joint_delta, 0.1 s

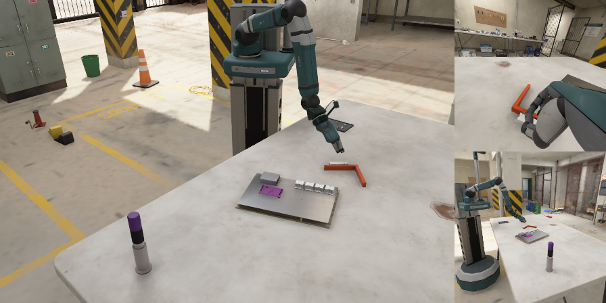R joints -50 62 105 -33 45, 419 483 62, -14 50 -86, 96 27 0, 0, tips 18 39 106, 19 52 108, 6 44 68. Torso joints 716. Base. Camera 1840 487 815, -83 -29 -48, -31 95 -4

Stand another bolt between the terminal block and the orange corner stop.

R499499503499500500t501503499i500498499m500500501 B531500500
